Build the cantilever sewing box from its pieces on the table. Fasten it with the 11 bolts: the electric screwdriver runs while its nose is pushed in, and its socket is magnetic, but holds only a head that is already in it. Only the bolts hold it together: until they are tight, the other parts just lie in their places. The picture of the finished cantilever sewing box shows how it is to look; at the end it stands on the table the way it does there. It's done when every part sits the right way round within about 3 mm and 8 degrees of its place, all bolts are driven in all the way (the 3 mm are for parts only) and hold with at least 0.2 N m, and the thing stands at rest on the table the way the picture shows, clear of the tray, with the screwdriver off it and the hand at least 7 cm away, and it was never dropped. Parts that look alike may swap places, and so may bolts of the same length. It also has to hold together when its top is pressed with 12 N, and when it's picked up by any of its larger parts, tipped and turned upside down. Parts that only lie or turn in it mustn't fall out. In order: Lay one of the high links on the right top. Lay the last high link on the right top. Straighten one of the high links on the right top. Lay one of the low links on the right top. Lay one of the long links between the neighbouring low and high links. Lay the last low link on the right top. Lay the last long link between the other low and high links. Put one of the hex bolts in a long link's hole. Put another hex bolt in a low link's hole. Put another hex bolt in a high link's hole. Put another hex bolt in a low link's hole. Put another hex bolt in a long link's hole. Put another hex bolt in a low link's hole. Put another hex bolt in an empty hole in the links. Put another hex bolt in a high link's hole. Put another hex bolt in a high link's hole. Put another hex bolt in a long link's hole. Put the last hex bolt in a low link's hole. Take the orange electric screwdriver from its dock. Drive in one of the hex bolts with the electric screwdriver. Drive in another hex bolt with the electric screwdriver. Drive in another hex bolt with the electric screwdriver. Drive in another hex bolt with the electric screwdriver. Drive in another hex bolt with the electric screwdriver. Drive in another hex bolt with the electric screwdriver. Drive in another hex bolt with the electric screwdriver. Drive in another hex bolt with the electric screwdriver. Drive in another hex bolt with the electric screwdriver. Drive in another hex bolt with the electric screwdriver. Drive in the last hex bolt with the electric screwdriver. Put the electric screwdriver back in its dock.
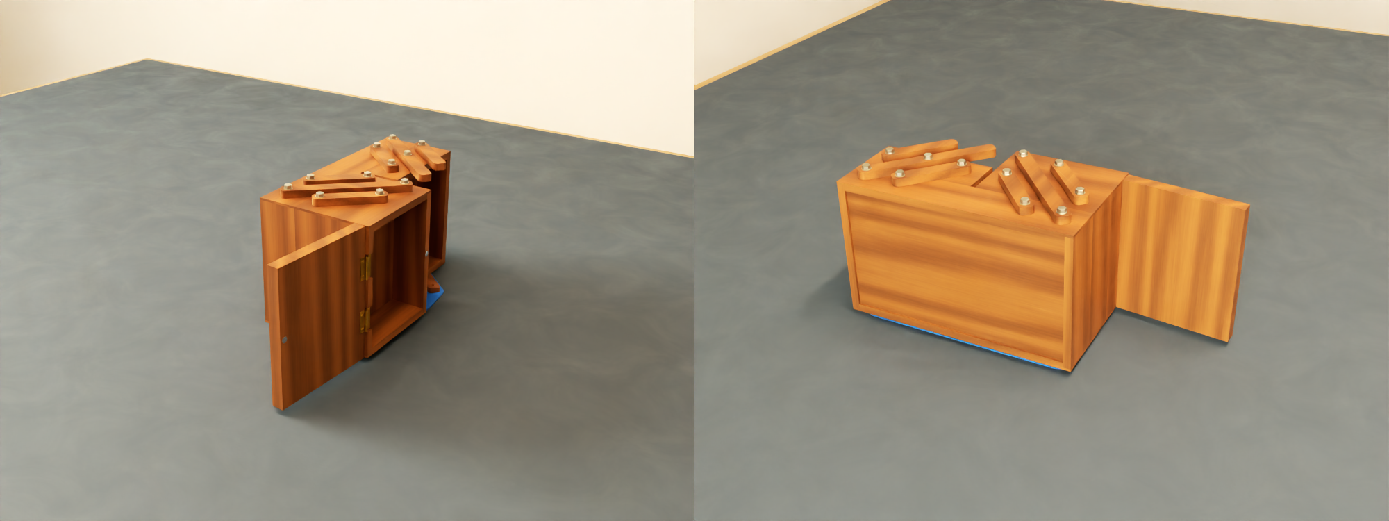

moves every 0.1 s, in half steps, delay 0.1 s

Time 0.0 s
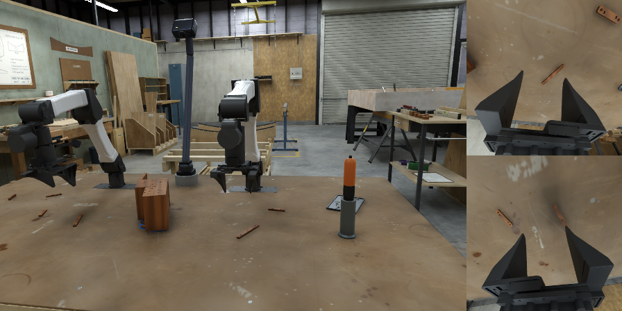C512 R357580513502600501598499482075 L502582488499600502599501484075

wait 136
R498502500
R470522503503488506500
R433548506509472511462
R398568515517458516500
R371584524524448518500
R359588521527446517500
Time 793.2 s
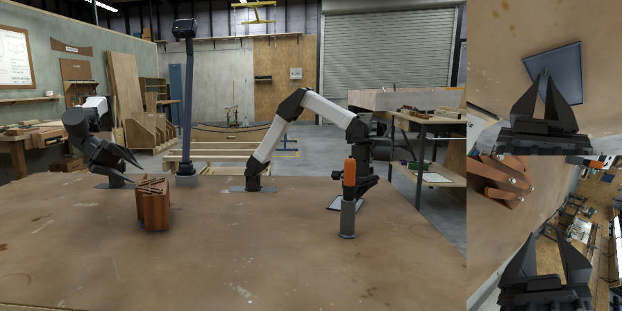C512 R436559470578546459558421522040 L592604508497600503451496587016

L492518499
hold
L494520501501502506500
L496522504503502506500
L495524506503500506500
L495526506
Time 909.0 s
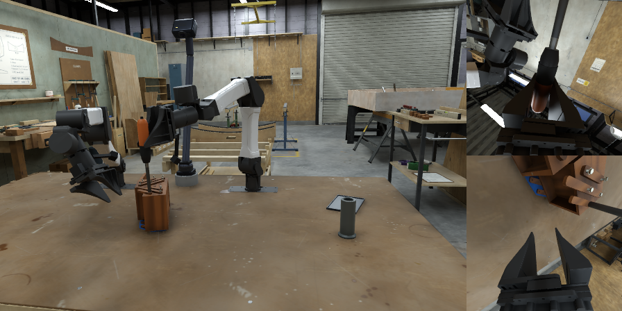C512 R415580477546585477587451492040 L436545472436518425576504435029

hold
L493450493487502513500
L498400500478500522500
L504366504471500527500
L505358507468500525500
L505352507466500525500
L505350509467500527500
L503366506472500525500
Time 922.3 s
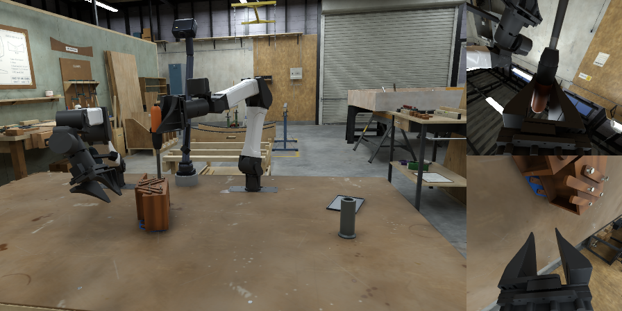C512 R414580477546586477587451492040 L443539481434513426575503434029

L491476489
L491468487485502509500
L491470487
hold
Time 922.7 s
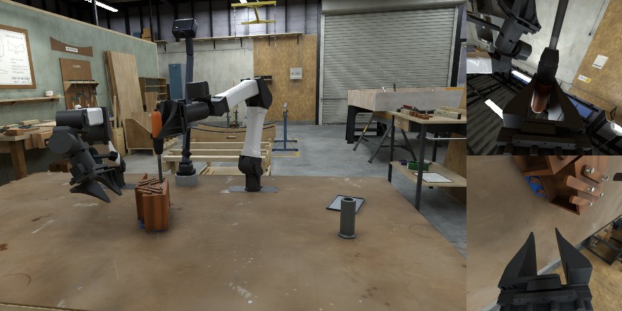C512 R414580477546586477587451492040 L443541481434515426575503434029

hold
hold
hold
hold
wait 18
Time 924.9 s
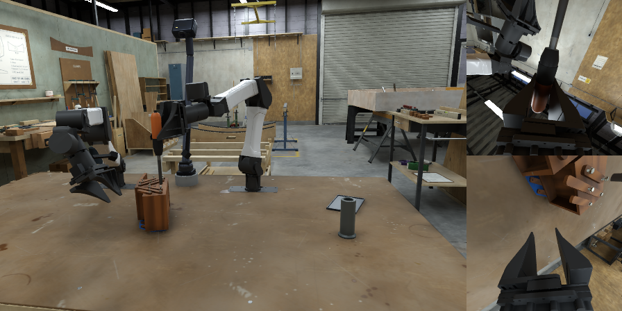C512 R414580477546586477587451492040 L443542481434515426575503434029

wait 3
L495462487483500508500
L495462486483498506500
L493464485486498505500
L493470487489500507500
L491474491493500507500
L489476493495502510500
L486480497499502512500
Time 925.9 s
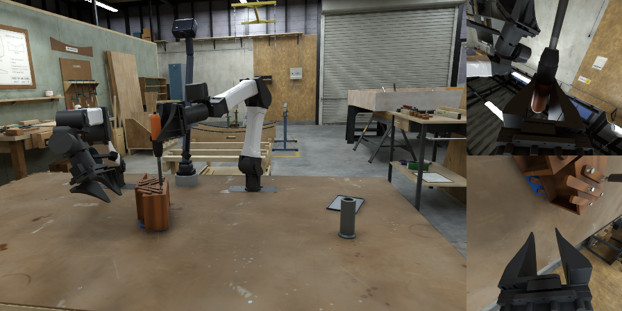C512 R414580477546586477587451492040 L442543481434516426575503434029

L486486497501502510500
L493488491496500504500
L501488486490498497500
L503488484488496495500
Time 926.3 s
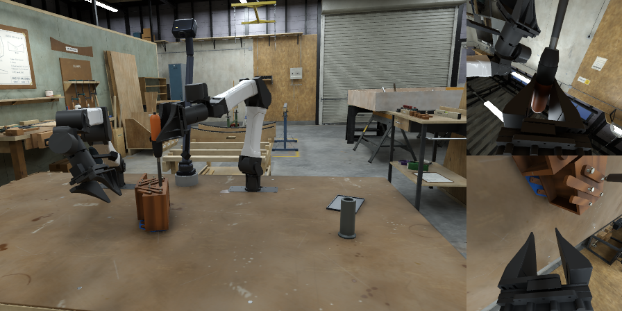C512 R414580477546586477587451492040 L442543481434517426575504434029

L501488484
L495488491494500501500
L486488497501502510500
L484488499503504512500
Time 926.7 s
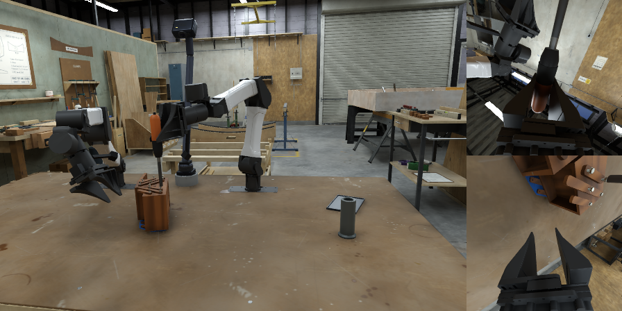C512 R414580477546586477587451492040 L442543481435517426575502434029

L486488497
L493488491497500506500
L501490484490498497500
L504490482488496495500
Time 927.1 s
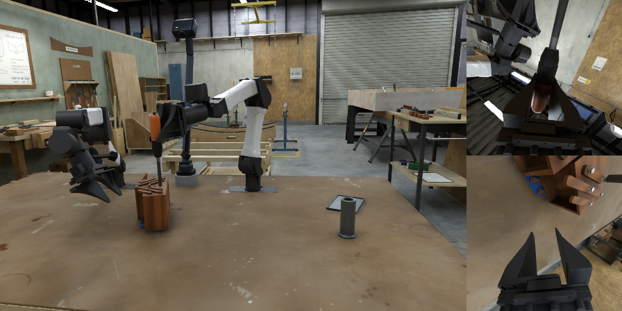C512 R414580477546586477587451492040 L442543481434516426575504434029

hold
L495490489496500502500
L488490497503502510500
L486490499
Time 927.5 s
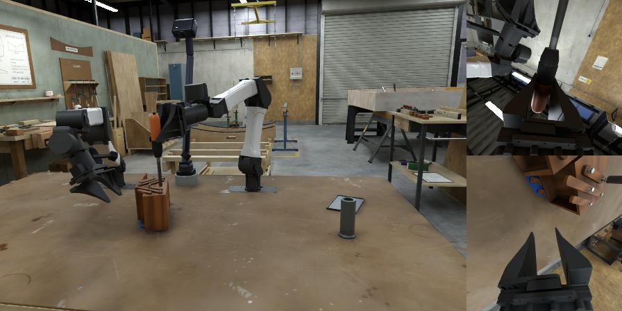C512 R414580477546586477587451492040 L442543480435516426575502434029

hold
L493490491498500504500
L501490484492498497500
L503490484490496495500
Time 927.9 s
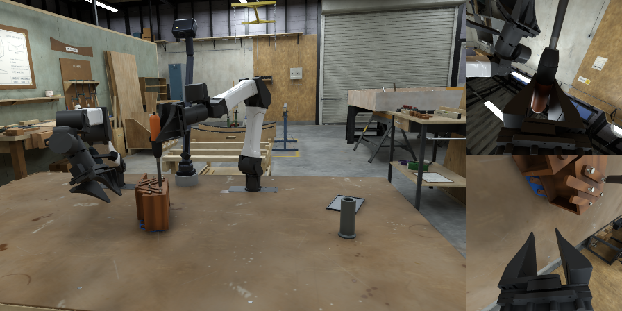C512 R414580477546586477587451492040 L442543481434516426575503434029

L501490484
L499490486492498497500
hold
hold
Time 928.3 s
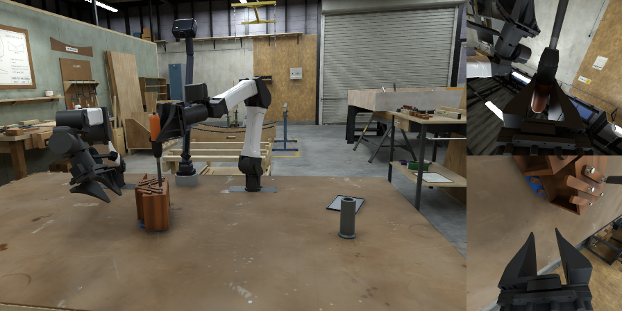C512 R414580477546586477587451492040 L442543480435516426575502434029

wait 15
L497492490496498502500
L495494493500500504500
L492494495501500506500
hold
hold
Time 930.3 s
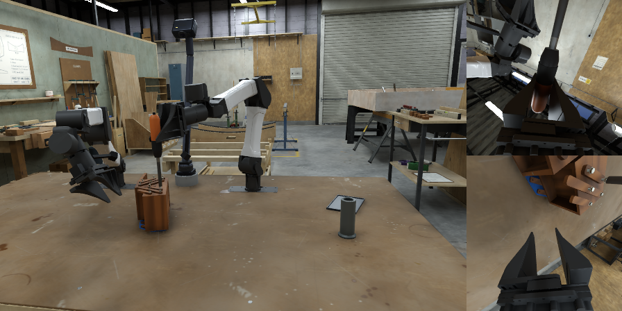C512 R414580477546586477587451492040 L442543480434516426575503434029

hold
hold
hold
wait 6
L498518498506498499500
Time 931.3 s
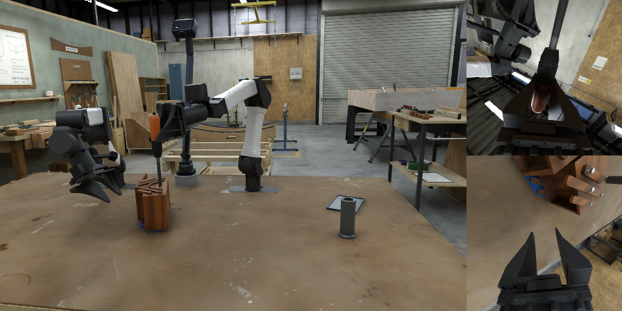C512 R414580477546586477587451492040 L442543480434516426575503434029

L502550504517498492500
L509588513528498482500
L518628522539498473500
L525660530549498466500
L534688539558498459500
L536696544560498457500
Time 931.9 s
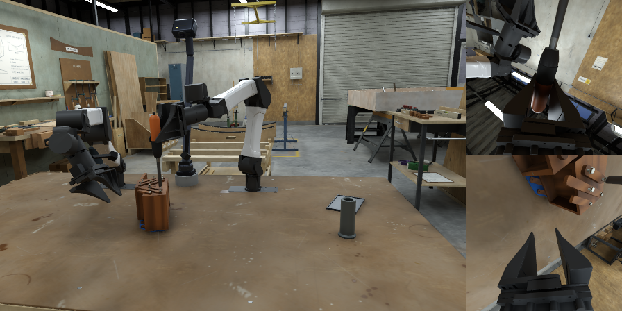C512 R414580477546586477587451492040 L442544480435518426575502434029

L538694546
hold
L538690548
L538690546556500457500
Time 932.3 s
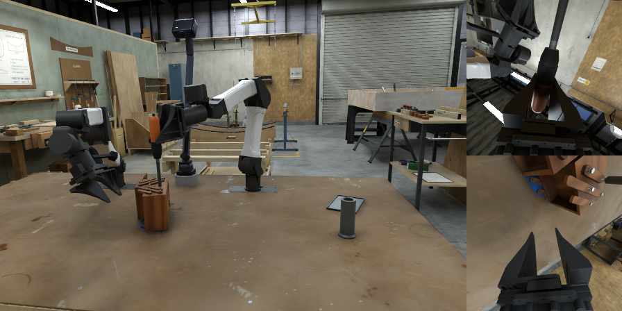C512 R414580477546586477587451492040 L442545480435519427575503434029

L540690546555500453500
L540690544
hold
hold
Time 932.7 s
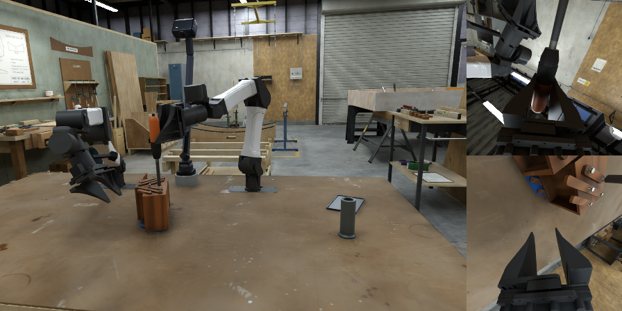C512 R414580477546586477587451492040 L441545481434519427575504434029

L540690542
hold
hold
L534692541
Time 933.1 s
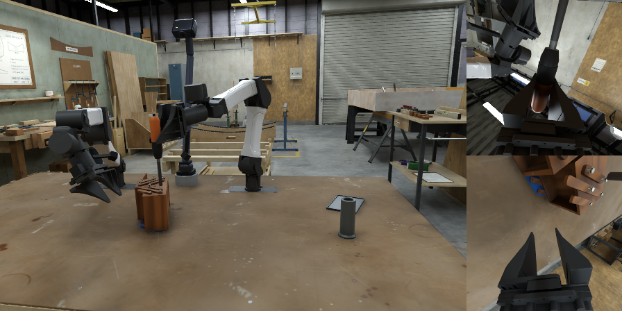C512 R414580477546586477587451492040 L442545480435519426575502434029

L532692545
hold
L531676555
L531678555
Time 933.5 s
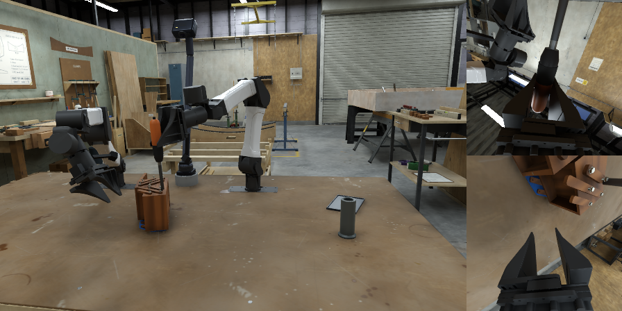C512 R414580477546586477587451492040 L443547479437521425576501435029

hold
hold
hold
hold
